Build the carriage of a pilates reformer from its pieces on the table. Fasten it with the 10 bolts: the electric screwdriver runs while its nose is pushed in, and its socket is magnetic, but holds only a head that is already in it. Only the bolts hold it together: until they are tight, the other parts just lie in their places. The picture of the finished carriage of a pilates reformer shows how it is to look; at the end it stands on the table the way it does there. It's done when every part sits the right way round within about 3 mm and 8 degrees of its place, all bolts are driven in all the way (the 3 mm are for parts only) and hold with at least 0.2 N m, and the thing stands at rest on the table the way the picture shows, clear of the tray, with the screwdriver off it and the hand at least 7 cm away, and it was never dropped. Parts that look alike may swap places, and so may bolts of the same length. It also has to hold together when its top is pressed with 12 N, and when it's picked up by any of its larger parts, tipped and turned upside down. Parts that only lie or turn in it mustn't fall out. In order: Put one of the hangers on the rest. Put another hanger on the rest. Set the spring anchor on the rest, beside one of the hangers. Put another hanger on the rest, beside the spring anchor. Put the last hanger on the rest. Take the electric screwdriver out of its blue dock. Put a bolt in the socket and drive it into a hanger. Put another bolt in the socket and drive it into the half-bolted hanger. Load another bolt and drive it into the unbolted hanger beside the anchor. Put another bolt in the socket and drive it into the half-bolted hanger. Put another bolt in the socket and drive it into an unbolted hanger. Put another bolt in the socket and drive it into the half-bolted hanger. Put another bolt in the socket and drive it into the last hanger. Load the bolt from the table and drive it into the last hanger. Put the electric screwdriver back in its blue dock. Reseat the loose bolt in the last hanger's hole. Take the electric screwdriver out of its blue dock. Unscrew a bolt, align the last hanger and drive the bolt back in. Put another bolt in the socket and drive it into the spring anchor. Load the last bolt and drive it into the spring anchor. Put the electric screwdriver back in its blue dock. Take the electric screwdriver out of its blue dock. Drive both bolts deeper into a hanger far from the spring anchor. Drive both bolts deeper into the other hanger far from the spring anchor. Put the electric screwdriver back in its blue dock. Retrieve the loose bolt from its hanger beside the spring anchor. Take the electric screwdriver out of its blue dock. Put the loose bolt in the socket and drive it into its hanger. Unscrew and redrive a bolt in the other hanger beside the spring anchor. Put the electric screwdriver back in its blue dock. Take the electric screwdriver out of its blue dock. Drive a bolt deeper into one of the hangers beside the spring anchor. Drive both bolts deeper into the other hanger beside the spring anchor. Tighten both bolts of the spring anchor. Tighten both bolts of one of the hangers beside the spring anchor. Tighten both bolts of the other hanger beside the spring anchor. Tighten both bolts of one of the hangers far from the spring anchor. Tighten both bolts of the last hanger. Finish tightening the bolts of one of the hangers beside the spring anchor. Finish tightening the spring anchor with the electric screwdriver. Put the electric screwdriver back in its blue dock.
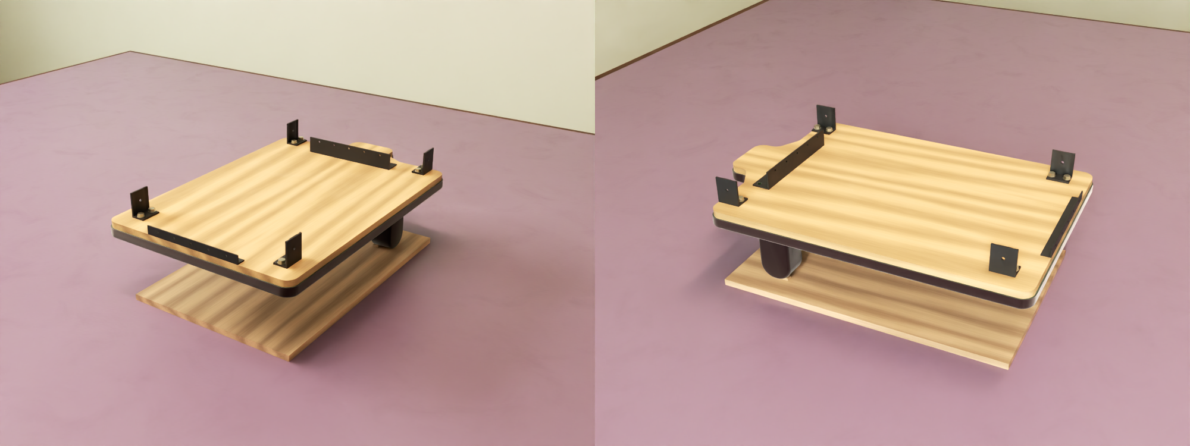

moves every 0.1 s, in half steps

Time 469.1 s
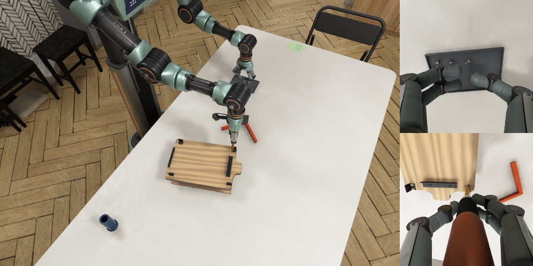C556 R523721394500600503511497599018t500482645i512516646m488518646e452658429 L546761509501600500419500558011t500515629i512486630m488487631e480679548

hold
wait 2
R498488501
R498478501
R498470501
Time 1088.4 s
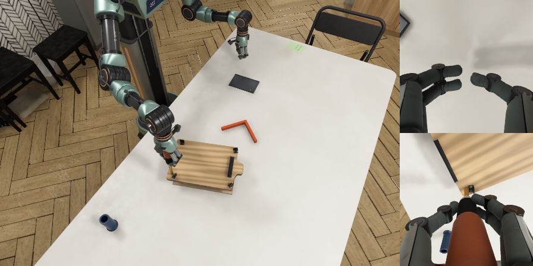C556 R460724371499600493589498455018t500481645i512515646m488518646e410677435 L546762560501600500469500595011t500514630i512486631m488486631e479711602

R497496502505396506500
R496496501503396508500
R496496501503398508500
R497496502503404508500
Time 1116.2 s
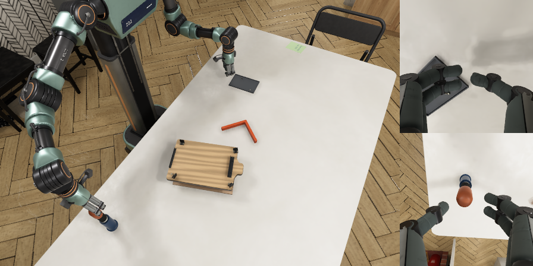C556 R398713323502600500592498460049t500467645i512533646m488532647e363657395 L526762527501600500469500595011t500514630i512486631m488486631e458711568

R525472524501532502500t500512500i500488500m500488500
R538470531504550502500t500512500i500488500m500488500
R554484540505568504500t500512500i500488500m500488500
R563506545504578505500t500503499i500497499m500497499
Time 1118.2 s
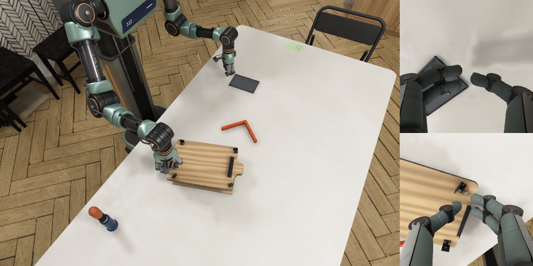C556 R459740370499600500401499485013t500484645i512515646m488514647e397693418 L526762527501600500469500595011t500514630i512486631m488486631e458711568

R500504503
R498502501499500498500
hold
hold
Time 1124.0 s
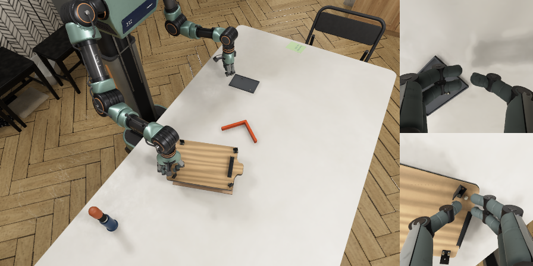C556 R459746370493600498401493487013t500484645i512515646m488514647e401694420 L526762527501600500469500595011t500514630i512486631m488486631e458711568

R498508501
R500504500500500500500
R500502503
hold
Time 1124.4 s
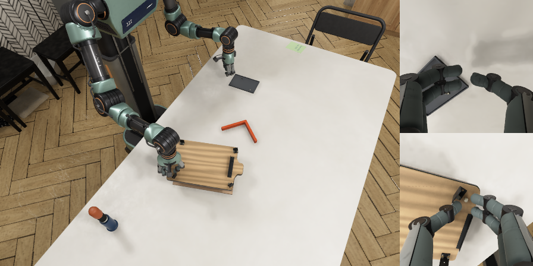C556 R459747370493600499401493486013t500484645i512515646m488514647e402695421 L526762527501600500469500595011t500514630i512486631m488486631e458711568

hold
hold
R498498501
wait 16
R498498501500500497500
hold
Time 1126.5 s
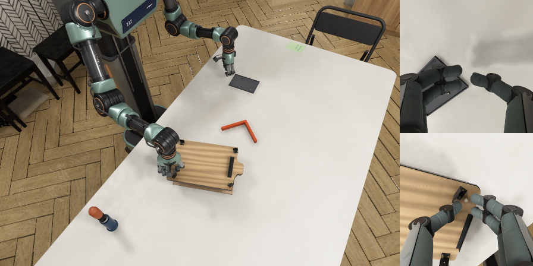C556 R459747370494600499401494486013t500484645i512515646m488514647e402695421 L526762527501600500469500595011t500514630i512486631m488486631e458711568

R497498502500500500500
hold
hold
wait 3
R498500501
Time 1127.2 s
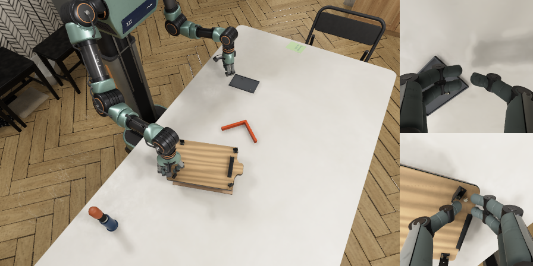C556 R459747370494600499401493486013t500484645i512515646m488514647e401695421 L526762527501600500469500595011t500514630i512486631m488486631e458711568

hold
hold
hold
hold
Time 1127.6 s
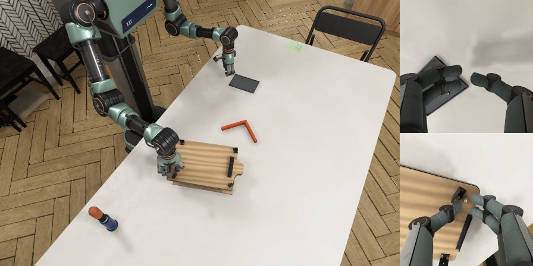C556 R459748370493600499401493486013t500484645i512515646m488514647e401695421 L526762527501600500469500595011t500514630i512486631m488486631e458711568

hold
R500498503
hold
hold
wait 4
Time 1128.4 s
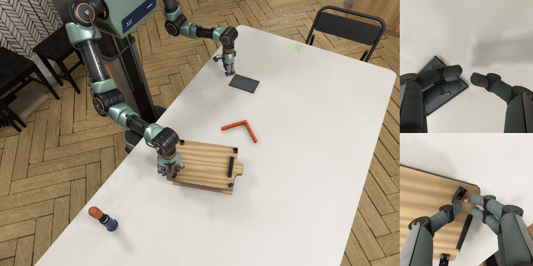C556 R459748370494600499401493486013t500484645i512515646m488514647e401695421 L526762527501600500469500595011t500514630i512486631m488486631e458711568

hold
R498500501
hold
hold
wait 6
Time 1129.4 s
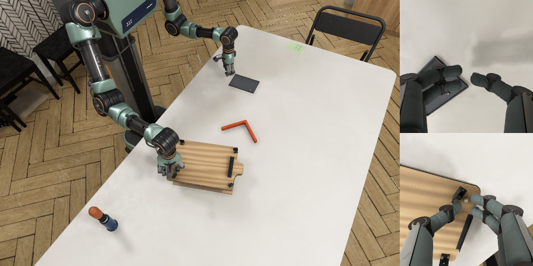C556 R459748370494600499401494486014t500484645i512515646m488514647e401695421 L526762527501600500469500595011t500514630i512486631m488486631e458711568

R498498501
hold
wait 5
R497496502
hold
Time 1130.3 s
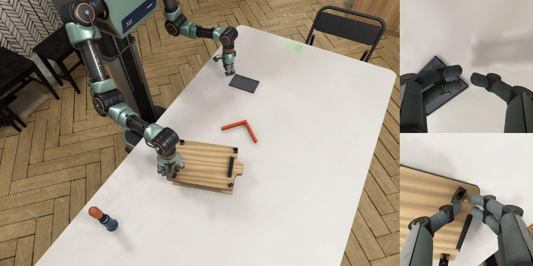C556 R459748370494600499401493486014t500484645i512515646m488514647e401695421 L526762527501600500469500595011t500514630i512486631m488486631e458711568

hold
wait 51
R500500500500500497500
R502500499501500494500
hold
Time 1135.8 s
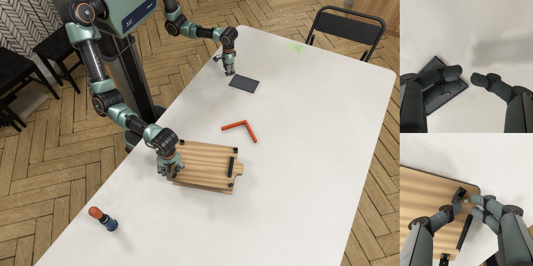C556 R459748370495600499401495486014t500484645i512515646m488514647e401695420 L526762527501600500469500595011t500514630i512486631m488486631e458711568

hold
hold
hold
hold
R498498501
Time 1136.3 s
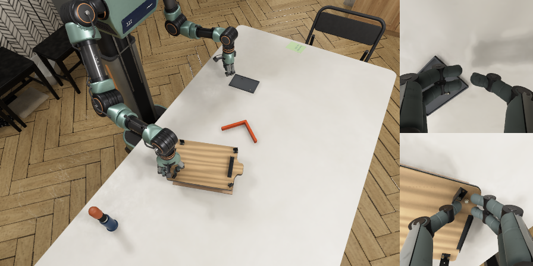C556 R459748369496600499401496486014t500484645i512515646m488514647e400695420 L526762527501600500469500595011t500514630i512486631m488486631e458711568

hold
Rt500505500i500495500m500495500
hold
Rt500505500i500495500m500495500
Rt500505500i500495500m500495500
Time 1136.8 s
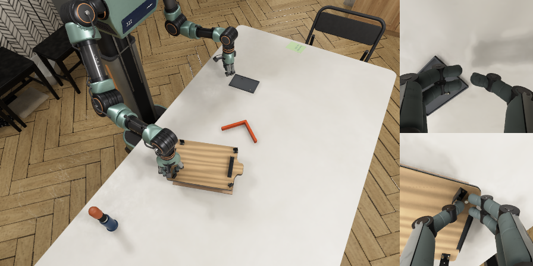C556 R459748369496600499401496486005t500489645i512510647m488510647e400695420 L526762527501600500469500595011t500514630i512486631m488486631e458711568

Rt500505500i500495500m500495500
Rt500505500i500495500m500495500
Rt500504498i500497498m500496498
Rt500517491i500487493m500486493
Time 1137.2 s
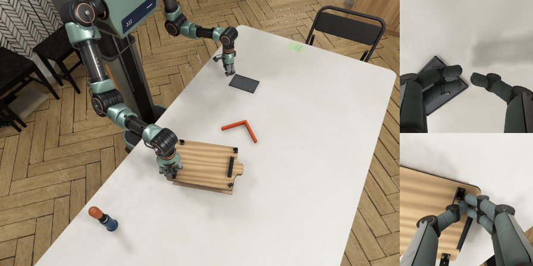C556 R460748369496600499401496486000t500494645i512505646m488505647e400694420 L526762527501600500469500595011t500514630i512486631m488486631e458711568

Rt500527483i500478488m500478488
Rt500527481i500476487m500477487
Rt500520486i500483490m500485491
Rt500495504i500502502m500504503
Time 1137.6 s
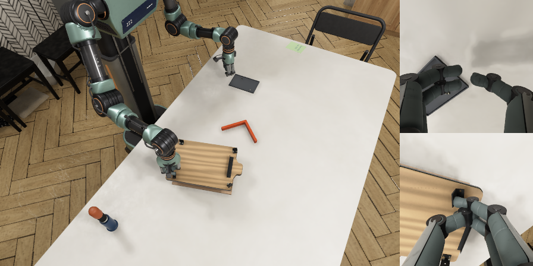C556 R459748369495600499401495486000t500519630i512487637m488485635e400694420 L526762527501600500469500595011t500514630i512486631m488486631e458711568

Rt500503500i500494497m500496499
Rt500501501
Rt500504499i500491496m500492496
Rt500504499
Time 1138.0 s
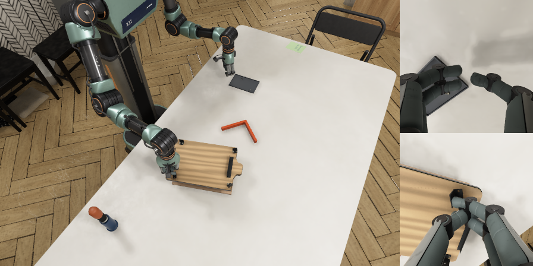C556 R459748369496600499401496487000t500520631i512486637m488483636e400694420 L526762527501600500469500595011t500514630i512486631m488486631e458711568

R502500503500494500500t500476514i500518509m500520511
R502500503500484500500t500504498i500493495m500497498
R500500503500474500500t500506495i500491494m500495497
R496498501500468500500t500482508i500514506m500516507
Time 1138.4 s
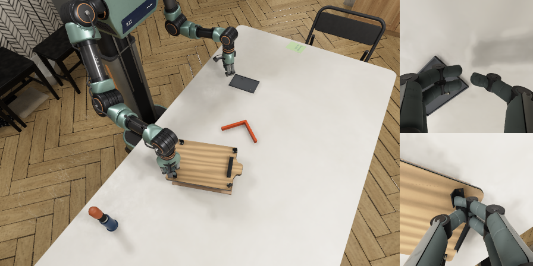C556 R459748369496600499403495477000t500517635i512488639m488485638e400695420 L526762527501600500469500595011t500514630i512486631m488486631e458711568

R497498502499466498500t500509493i500489493m500492495
R500498503499464498500t500480511i500515508m500517509
R497498502500464500500t500484508i500513506m500514506
R498496501500466500500t500515488i500487491m500488491
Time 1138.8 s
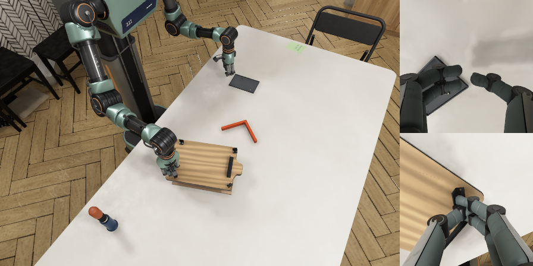C556 R459748369497600497412496453000t500506641i512493642m488494644e399695421 L526762527501600500469500595011t500514630i512486631m488486631e458711568

R496500501500468500500t500489504i500511504m500510503
R497500500500466500500
R497498500500472500500
R496498501500484500500
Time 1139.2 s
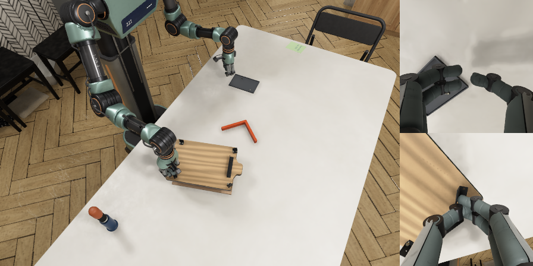C556 R459747369498600497424496435000t500502642i512497643m488499645e399695420 L526762527501600500469500595011t500514630i512486631m488486631e458711568

Ri500507503
R498504501501500502500
hold
R498500501
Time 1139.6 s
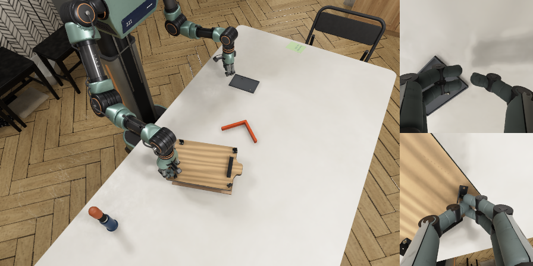C556 R459747369497600497426496433000t500495645i512504646m488504646e399695420 L526762527501600500469500595011t500514630i512486631m488486631e458711568

Rt500514493i500490495m500490495
Rt500533478i500473485m500473485
Rt500523485i500481490m500481490
Rt500498498i500502499m500504500
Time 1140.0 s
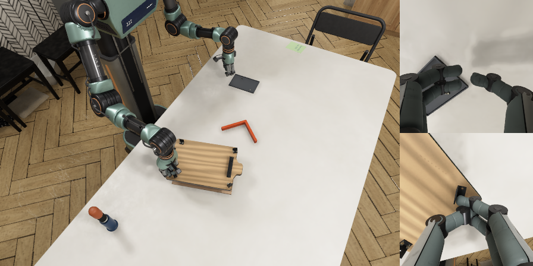C556 R458748369497600497426496433000t500516634i512489639m488487638e399695420 L526762527501600500469500595011t500514630i512486631m488486631e458711568

Rt500475510i500521506m500521507
Rt500467513i500523507
Ri500521506m500521506
Ri500516505
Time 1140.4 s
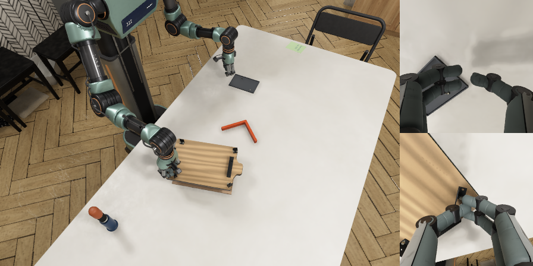C556 R459747369497600497426496433000t500494642i512506644m488504644e399695420 L526762527501600500469500595011t500514630i512486631m488486631e458711568

Rt500489504m500511503
Rt500497501
hold
hold
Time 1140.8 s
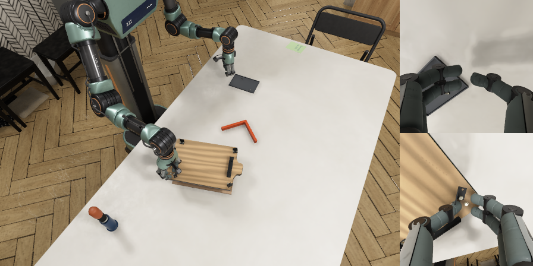C556 R459748369497600497426496433014t500484646i512515646m488515647e399695420 L526762527501600500469500595011t500514630i512486631m488486631e458711568

hold
hold
hold
hold
hold
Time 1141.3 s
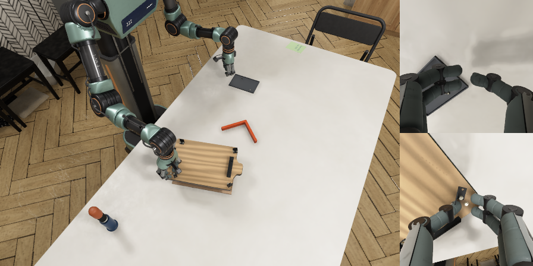C556 R459748369497600497426496433014t500484646i512515646m488515647e399695420 L526762527501600500469500595011t500514630i512486631m488486631e458711568

hold
hold
hold
hold
hold
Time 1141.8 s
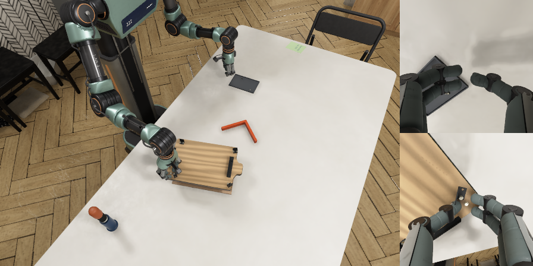C556 R459748369497600497426496433014t500484646i512515646m488515647e399695420 L526762527501600500469500595011t500514630i512486631m488486631e458711568

hold
hold
hold
hold
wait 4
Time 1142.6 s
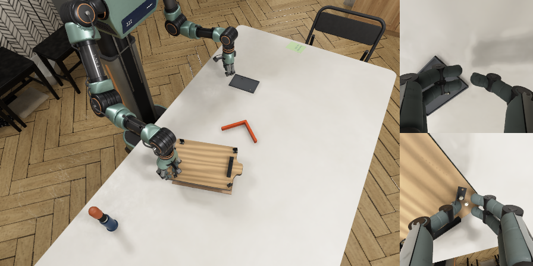C556 R459748369497600497426496433014t500484646i512515646m488515647e399695420 L526762527501600500469500595011t500514630i512486631m488486631e458711568

hold
hold
hold
hold
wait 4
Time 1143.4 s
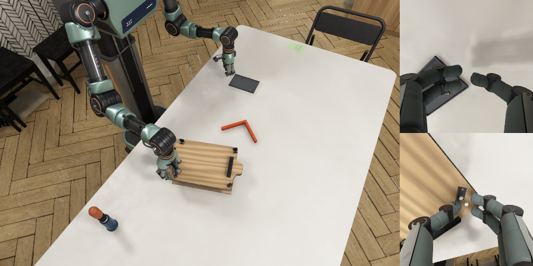C556 R459748369497600497426496433014t500484646i512515646m488515647e399695420 L526762527501600500469500595011t500514630i512486631m488486631e458711568

hold
hold
hold
hold
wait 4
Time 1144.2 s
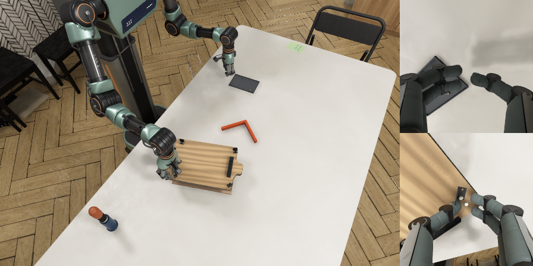C556 R459748369497600497426496433014t500484646i512515646m488515647e399695420 L526762527501600500469500595011t500514630i512486631m488486631e458711568

hold
hold
hold
hold
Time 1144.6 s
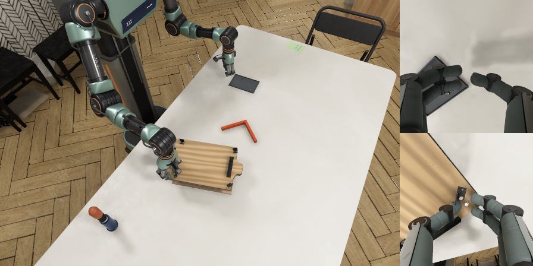C556 R459748369497600497426496433014t500484646i512515646m488515647e399695420 L526762527501600500469500595011t500514630i512486631m488486631e458711568

hold
hold
hold
hold
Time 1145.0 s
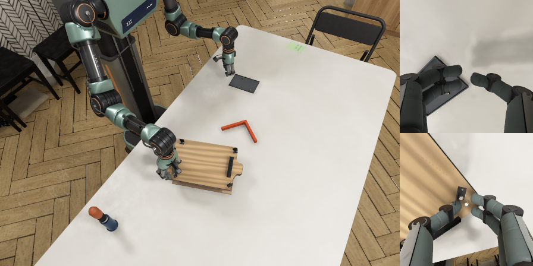C556 R459748369497600497426496433014t500484646i512515646m488515647e399695420 L526762527501600500469500595011t500514630i512486631m488486631e458711568

hold
hold
hold
hold
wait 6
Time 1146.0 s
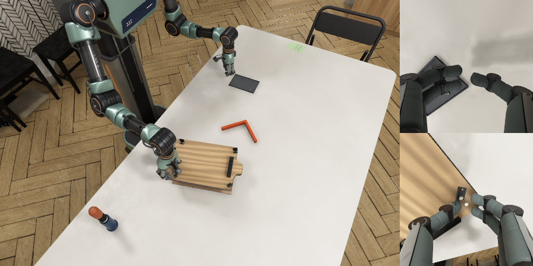C556 R459748369497600497426496433014t500484646i512515646m488515647e399695420 L526762527501600500469500595011t500514630i512486631m488486631e458711568

hold
hold
hold
hold
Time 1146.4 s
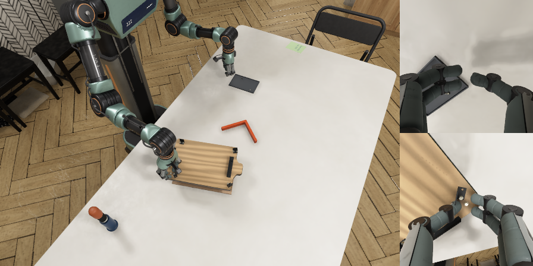C556 R459748369497600497426496433014t500484646i512515646m488515647e399695420 L526762527501600500469500595011t500514630i512486631m488486631e458711568

hold
hold
hold
hold
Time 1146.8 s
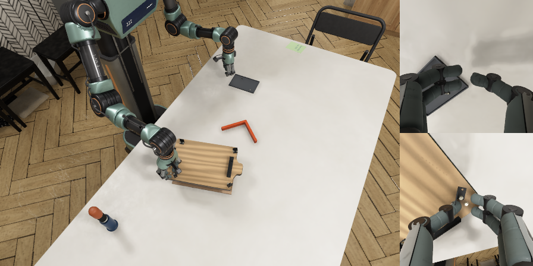C556 R459748369497600497426496433014t500484646i512515646m488515647e399695420 L526762527501600500469500595011t500514630i512486631m488486631e458711568

hold
hold
hold
hold
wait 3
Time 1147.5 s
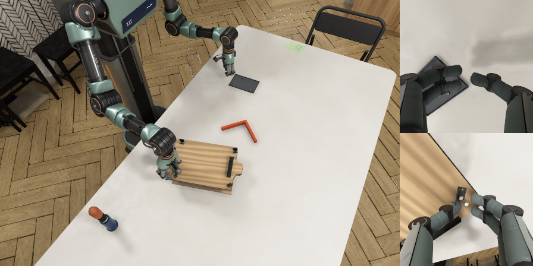C556 R459748369497600497426496433014t500484646i512515646m488515647e399695420 L526762527501600500469500595011t500514630i512486631m488486631e458711568

hold
hold
hold
hold
hold
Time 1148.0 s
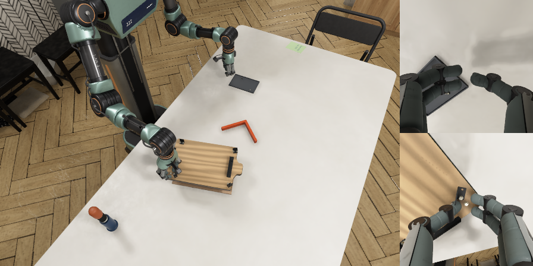C556 R459748369497600497426496433014t500484646i512515646m488515647e399695420 L526762527501600500469500595011t500514630i512486631m488486631e458711568

hold
hold
hold
hold
hold
